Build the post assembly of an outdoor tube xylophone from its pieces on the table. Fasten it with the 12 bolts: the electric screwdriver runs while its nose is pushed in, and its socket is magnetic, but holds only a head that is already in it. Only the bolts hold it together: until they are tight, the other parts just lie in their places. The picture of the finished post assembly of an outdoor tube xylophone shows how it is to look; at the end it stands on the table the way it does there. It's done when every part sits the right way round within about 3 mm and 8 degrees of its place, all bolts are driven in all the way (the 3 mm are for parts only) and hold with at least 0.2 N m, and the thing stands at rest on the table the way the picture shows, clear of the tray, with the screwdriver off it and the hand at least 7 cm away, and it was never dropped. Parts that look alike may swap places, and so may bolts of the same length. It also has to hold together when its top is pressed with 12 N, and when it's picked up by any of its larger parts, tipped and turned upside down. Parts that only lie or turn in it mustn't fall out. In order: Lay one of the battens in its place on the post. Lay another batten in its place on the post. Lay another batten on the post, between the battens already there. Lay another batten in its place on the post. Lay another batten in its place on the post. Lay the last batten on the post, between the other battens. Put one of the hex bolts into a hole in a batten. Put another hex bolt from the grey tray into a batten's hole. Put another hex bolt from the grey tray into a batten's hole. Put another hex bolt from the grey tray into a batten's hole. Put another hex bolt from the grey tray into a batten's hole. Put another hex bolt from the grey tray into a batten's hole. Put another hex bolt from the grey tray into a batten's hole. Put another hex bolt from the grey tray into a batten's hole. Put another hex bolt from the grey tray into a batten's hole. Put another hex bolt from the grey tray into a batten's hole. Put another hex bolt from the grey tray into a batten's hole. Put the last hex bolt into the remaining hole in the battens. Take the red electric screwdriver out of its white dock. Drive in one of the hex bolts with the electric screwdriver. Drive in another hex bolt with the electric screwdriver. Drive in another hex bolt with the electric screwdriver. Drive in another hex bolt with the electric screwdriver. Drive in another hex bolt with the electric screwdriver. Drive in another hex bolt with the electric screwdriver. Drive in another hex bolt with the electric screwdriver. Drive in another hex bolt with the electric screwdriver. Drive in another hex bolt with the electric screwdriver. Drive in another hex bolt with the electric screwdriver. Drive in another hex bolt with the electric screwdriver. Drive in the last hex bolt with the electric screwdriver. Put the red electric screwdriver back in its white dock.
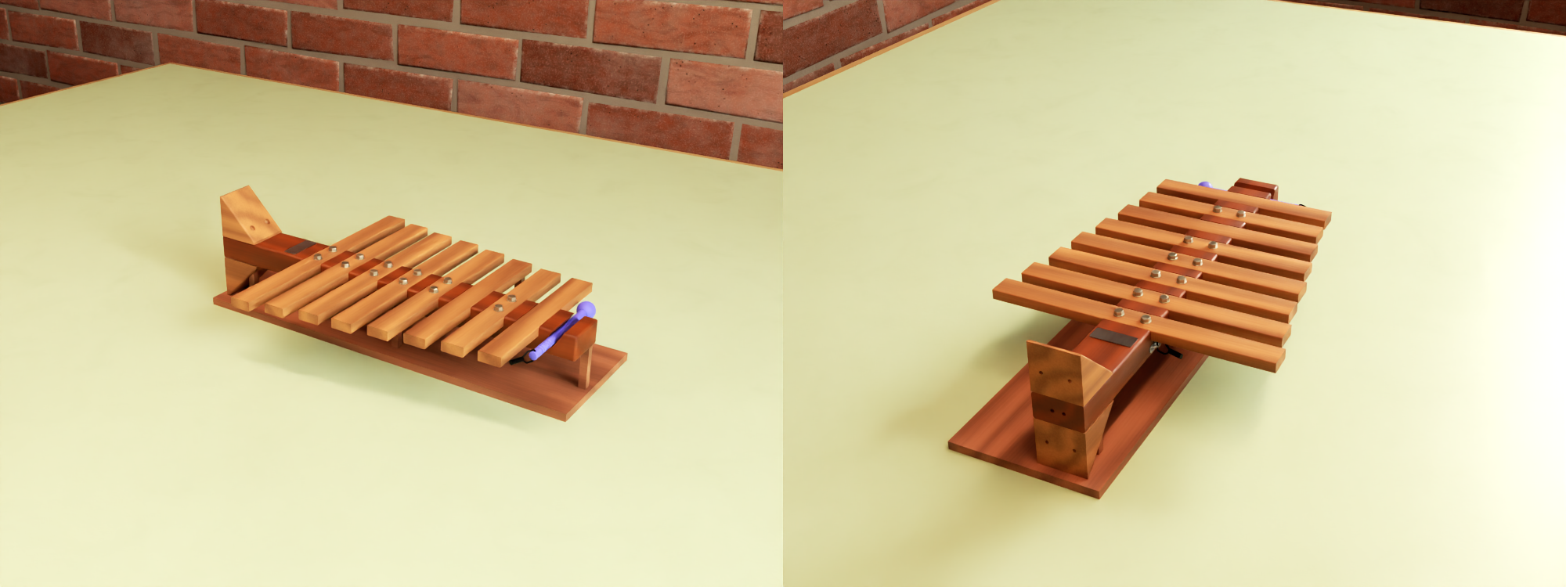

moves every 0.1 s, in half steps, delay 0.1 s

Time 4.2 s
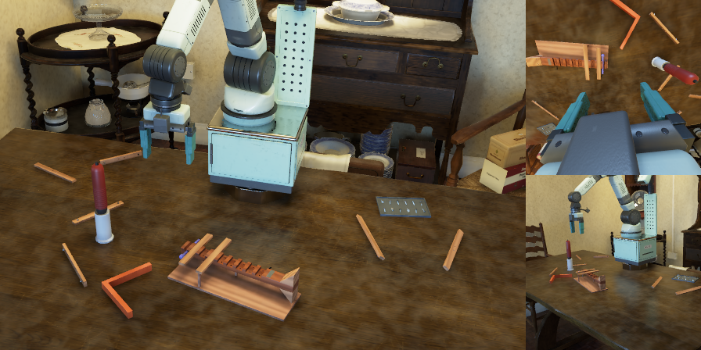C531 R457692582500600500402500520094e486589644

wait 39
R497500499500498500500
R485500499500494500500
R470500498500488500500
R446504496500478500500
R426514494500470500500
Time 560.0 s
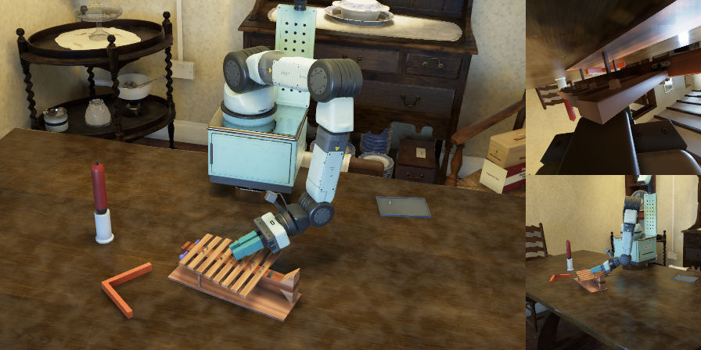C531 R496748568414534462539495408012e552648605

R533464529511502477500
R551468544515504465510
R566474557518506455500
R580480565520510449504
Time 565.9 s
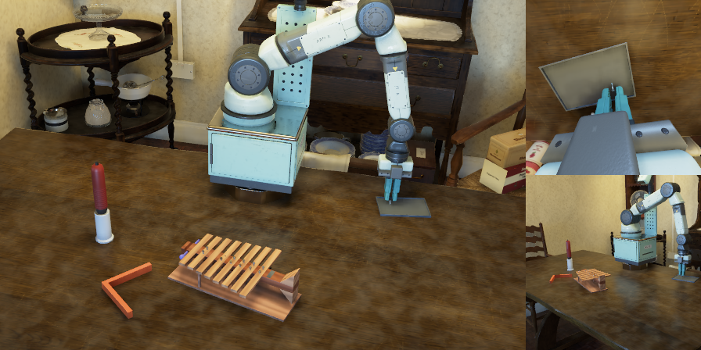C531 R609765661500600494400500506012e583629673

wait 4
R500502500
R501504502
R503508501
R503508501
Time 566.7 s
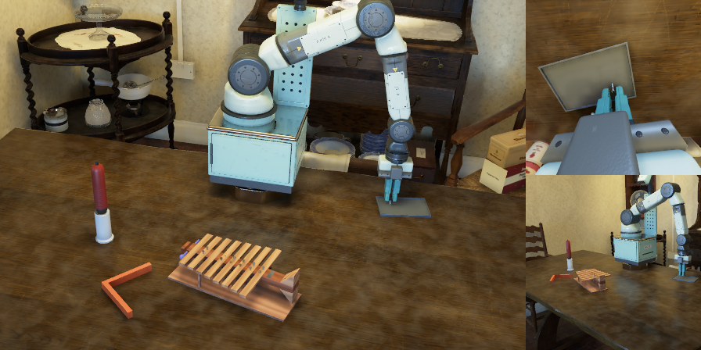C531 R610765662500600494400500506012e583630673

R500508500
R498506501
R498504501
R500504500
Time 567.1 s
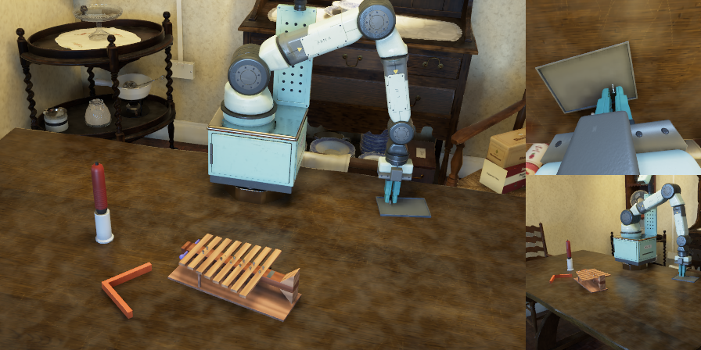C531 R610767662500600494400500506012e584631673

R500504500
R500500500
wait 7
R500500500500500500488
hold
hold
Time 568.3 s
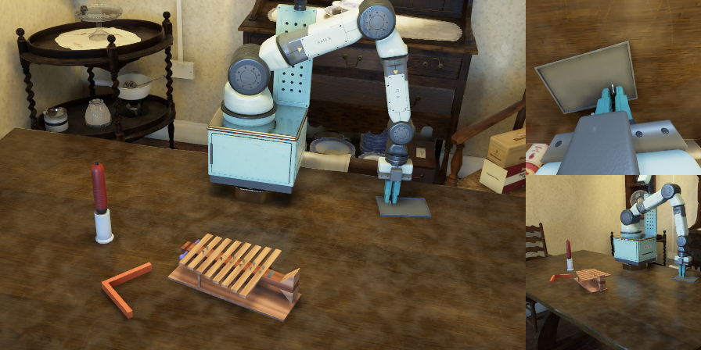C531 R610767662500600494400500506012e584631673

hold
hold
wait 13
R497492499
R495482498502498499500
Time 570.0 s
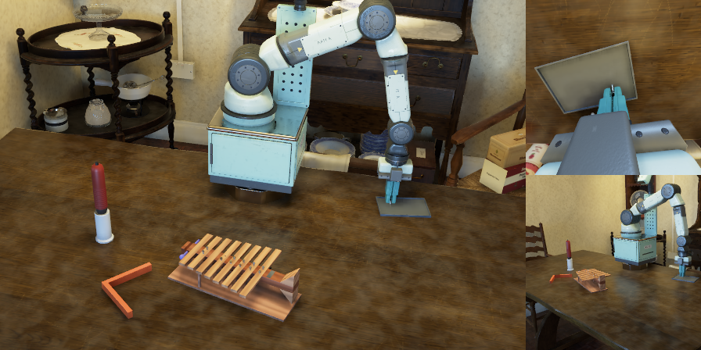C531 R610767662500600494400500506006e584631673

R485466488504492501500
R473454478508484499500
R455446463515472501500
R439446451520462502500
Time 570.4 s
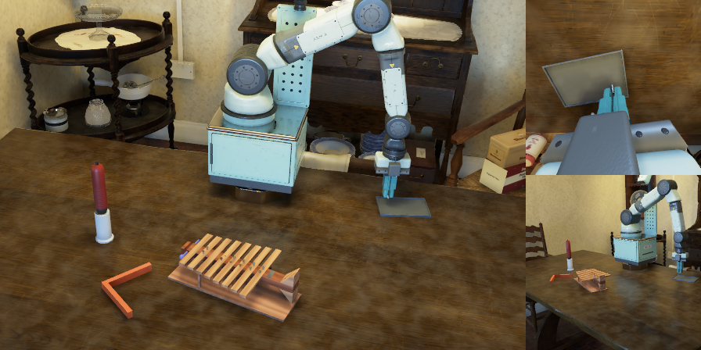C531 R605759658501600498400501497006e580625667

R426454445525456504500
R418462442525454506500
R417468438523454507500
R417470438522454509500
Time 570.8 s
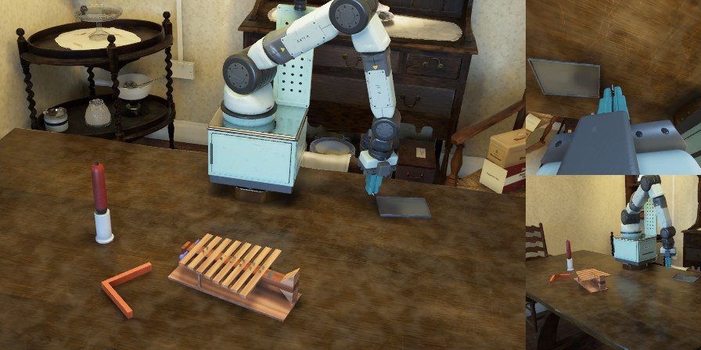C531 R589749646496599514406501466006e564616641

R416472436523456511500
R411474433521456512500
R409478434519456512500
R413480437516458516500
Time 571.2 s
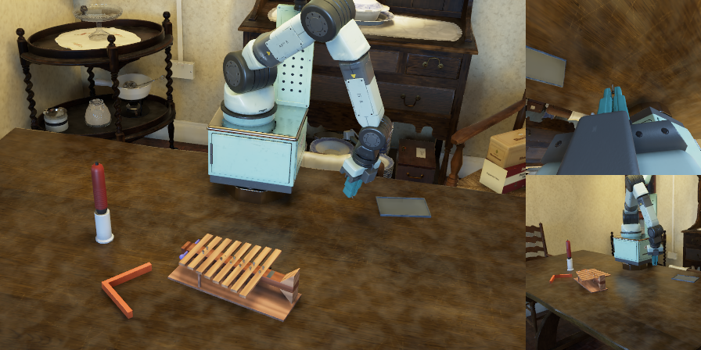C531 R571744633482595526422502437006e547615623

R414484435514460516500
R412488431514460516500
R412490429513458519500
R414490430511458519500
